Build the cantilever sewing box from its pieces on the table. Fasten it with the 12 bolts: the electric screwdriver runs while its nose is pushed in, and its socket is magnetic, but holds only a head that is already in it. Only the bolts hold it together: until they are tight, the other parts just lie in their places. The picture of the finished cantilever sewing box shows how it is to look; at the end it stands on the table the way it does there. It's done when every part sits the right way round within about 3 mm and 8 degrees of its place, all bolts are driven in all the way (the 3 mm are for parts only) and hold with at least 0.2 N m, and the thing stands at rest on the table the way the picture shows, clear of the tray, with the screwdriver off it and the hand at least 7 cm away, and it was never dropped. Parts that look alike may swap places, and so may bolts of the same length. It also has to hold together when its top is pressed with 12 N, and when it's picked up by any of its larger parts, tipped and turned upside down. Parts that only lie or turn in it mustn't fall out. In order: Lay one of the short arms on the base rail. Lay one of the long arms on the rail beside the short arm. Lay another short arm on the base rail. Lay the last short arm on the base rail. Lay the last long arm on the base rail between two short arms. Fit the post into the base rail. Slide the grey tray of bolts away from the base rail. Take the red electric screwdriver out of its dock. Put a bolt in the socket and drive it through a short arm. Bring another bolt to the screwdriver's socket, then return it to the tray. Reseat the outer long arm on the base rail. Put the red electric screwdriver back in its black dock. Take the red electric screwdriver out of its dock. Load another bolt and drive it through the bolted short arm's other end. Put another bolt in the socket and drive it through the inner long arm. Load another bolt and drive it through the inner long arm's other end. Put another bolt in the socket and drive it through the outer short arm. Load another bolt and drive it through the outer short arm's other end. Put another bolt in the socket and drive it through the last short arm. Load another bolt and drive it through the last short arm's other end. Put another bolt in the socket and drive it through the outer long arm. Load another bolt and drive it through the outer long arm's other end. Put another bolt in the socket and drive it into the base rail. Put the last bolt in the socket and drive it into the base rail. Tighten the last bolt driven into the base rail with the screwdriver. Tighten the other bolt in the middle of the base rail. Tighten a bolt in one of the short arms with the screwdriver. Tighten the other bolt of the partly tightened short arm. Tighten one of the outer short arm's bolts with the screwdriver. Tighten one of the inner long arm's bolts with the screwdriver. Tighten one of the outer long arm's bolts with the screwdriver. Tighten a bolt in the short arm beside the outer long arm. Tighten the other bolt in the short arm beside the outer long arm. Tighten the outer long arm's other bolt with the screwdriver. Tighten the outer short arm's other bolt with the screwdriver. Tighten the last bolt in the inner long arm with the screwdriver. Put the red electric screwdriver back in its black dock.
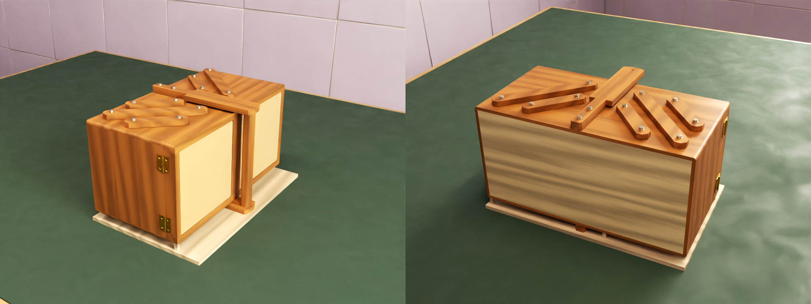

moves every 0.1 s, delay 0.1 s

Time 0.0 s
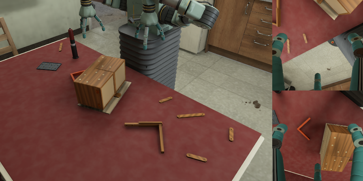C538 R429631568500600500572500431142t500418647i571541647m429541647e397590629 L513623515500600500428500569142t500582647i571459647m429459647e577587498

R500499501 L500499502
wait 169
R501497502 L500496501
R501491502 L500490501
R501482502e500484499 L500481501e498483500
R500472502e500473499 L501472501e499473499
R500463502e499464499 L501464502e499463498
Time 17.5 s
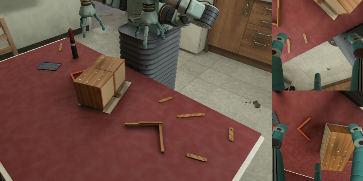C538 R429630569500600500572500431142t500418647i571541647m429541647e397589629 L513622515500600500428500569142t500582647i571459647m429459647e577586498

R500458502e498459499 L501459502e499458497
R500457502e497457498 L500456502e498455496
R500457501e497457497 L500456502e498456496
R500460501e496460497 L500460502e498459495
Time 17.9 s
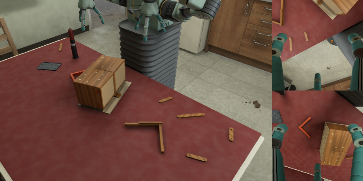C538 R429618569500600500572500431142t500418647i571541647m429541647e398578629 L513610515500600500428500569142t500582647i571459647m429459647e577575499

R500467501e495466497 L500467501e498465494
R501476502e494476497 L500476501e498474493
hold
R500494501
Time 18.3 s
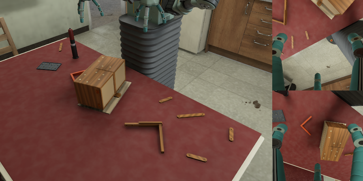C538 R429608569500600500572500431142t500418647i571541647m429541647e398567629 L513600515500600500428500569142t500582647i571459647m429459647e577564499

R500498501
hold
hold
hold
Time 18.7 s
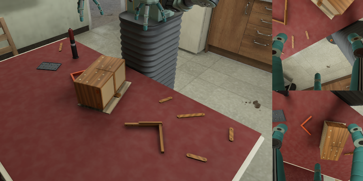C538 R429607568500600500572500431142t500418647i571541647m429541647e397566629 L513599515500600500428500569142t500582647i571459647m429459647e577563499

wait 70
Lt500499500i499501500m501501500
L502501499501498501500t500496501i495503502m505503502
L504505495502496502500t500492503i489506504m511506504
L507511486504492503500t500483504i478512505m522513505
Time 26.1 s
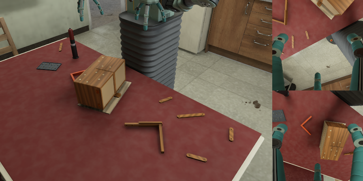C538 R429607569500600500572500431142t500418647i571541647m429541647e398565629 L513599515500600501427500569142t500580647i568461647m432461647e577563499

L511518477507487505500t500475504i468519504m532519504
L515524470509483507500t500477502i471517501m529517501
L519528465510480508500t500479499i473516497m526515497
L522530463510478508500t500489498i487508496m513507496
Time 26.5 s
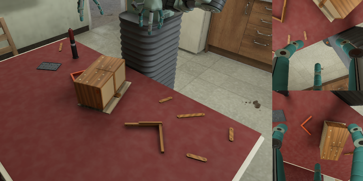C538 R429607569500600500572500431142t500418647i571541647m429541647e398565629 L516604508495600508419491559075t500553652i536479652m464479652e583569498

L524530463510477507500t500510495i519489495m482489495
L525531464509477507500t500519496i529483497m471483497
L525531464509476506500t500512498i515491498m485491498
L527533464508476506500t500504499i509495498m491495498
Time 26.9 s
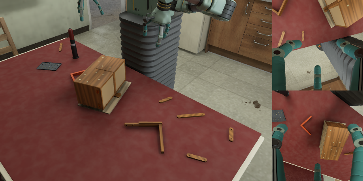C538 R429607568500600500572500431142t500418647i571541647m429541647e398565629 L523615495483597517408478534102t500561647i550471648m450471648e598582501

L528534463507475505500t500494500i501499499m499499499
L531536463506475505500t500494500i499500500m501501500
L533537464505475504500t500490500i491505500m508505500
L535537465505474504500t500485499i481511499m519511499
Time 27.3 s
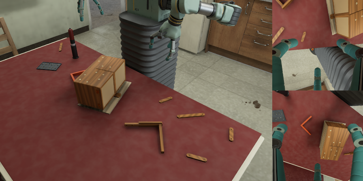C538 R429607568500600500572500431142t500418647i571541647m429541647e398565629 L530624485475595519405472511098t500556647i550471647m450471647e605587504

L536537466504474503500t500477497i472516495m528516495
L537537467503474502500t500476495i472516492m528516492
L538537468502474502500t500501500i503498499m497498499
L540537469502474501500t500508500
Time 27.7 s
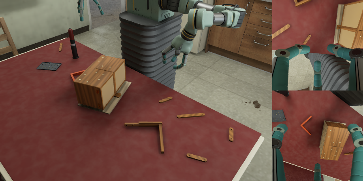C538 R429607569500600500572500431142t500418647i571541647m429541647e397565629 L540635474467593515406469484037t500531643i521488642m479488642e613592509

L543537469501474501500t500509499i513493500m487493500
L547536469501474500500t500499495i503499495m498499495
L549535469500474499500t500497497i501500500m499500500
L551535471499474498500t500491497i491505496m510505496
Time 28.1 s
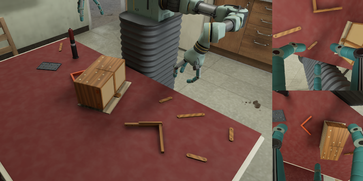C538 R429607568500600500572500431142t500418647i571541647m429541647e397566629 L552647464463593508414469459060t500539642i533481641m467481641e618594514

L551536472498474497500t500485495i482510493m518510493
L551536474497475497500t500483493i477513488m523513488
L550536476497475497500t500484492i479512488m520512488
L551537479497476496500t500490492i486508484m514508484
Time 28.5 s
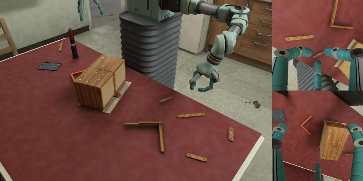C538 R429607568500600500572500431142t500418647i571541647m429541647e397566629 L567658454465594497427471438022t500523636i515491633m485491633e622595517

L551538481496477496500t500492489i493504490m506504490
L553538483496478495500t500508500i514491505m486492505
L555538484495478494500t500511504i515490509
L556538486495479494500m487492508e502506502
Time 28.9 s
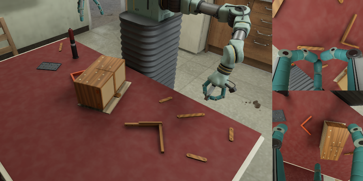C538 R429607568500600500572500431142t500418647i571541647m429541647e397566629 L585672447472595485444471422022t500521630i516491630m484491630e625595520

L557537487494479493500
L556536489494480493500
L553534490494481493500
L544528492495484494500
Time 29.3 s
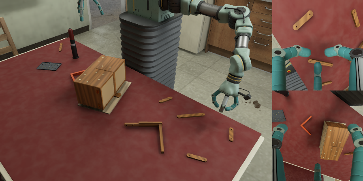C538 R429607569500600500572500431142t500418647i571541647m429541647e398566629 L600682443481595476458470414034t500526633i521488632m478488633e625597520

L533521494496488495500
L521512496
L512506498498496498500
L505501500
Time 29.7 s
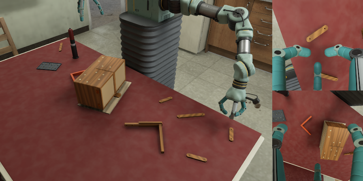C538 R429607568500600500572500431142t500418647i571541647m429541647e398566629 L610689440488595471467469411034t500526633i522487632m478488633e624598519

hold
hold
hold
hold
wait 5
